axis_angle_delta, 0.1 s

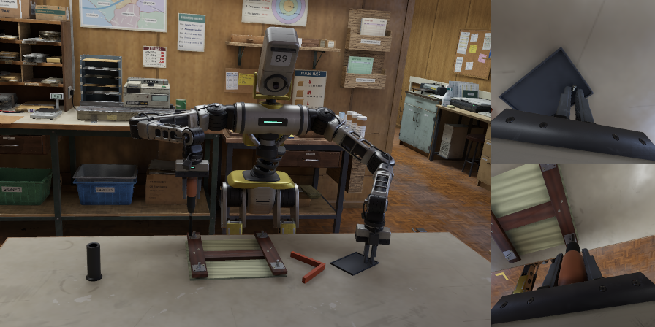R 361 -319 956, 0 1 -100, 0 -100 -1, 34. L 499 297 775, 0 0 -100, 27 96 0, 10. Base. Camera 1874 -374 1515, -95 15 -28, 14 99 6

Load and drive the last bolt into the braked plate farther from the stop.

right position: 0.0 0.0 -0.2; rotation: 0.05 1.00 0.05 0.1; gripper: 2.5
left position: 0.0 0.0 -0.3; rotation: -0.93 -0.19 -0.30 0.1
base: 0.0 0.0 0.0
